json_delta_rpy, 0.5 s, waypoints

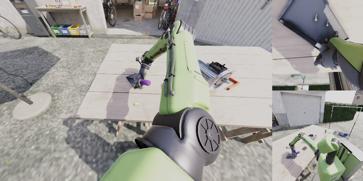R 408 -360 48, 0 100 -6, -29 -5 -96, 0, tips 10 59 119, 19 47 119, 6 45 75, -10 37 67. Base. Head -48 50. Camera 101 -58 497, 43 -48 -77, -74 -67 0

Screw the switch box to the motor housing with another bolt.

{"arm": {"position": {"x": -21.9, "y": -6.7, "z": 25.0}, "rotation": {"roll": 10.0, "pitch": -2.0, "yaw": -5.7}, "thumb": {"thumb_x": 9.7, "thumb_y": 23.6, "thumb_z": -14.0}, "index": {"index_x": 2.1, "index_y": -14.0, "index_z": -8.5}, "middle": {"middle_x": 0.0, "middle_y": -1.1, "middle_z": -2.9}, "ring": {"ring_x": 0.5, "ring_y": 0.9, "ring_z": -5.4}}, "base": {"forward": -0.2, "left": 0.0, "turn_left": 0.0}, "head": {"pan": 0.1, "tilt": 0.1}}
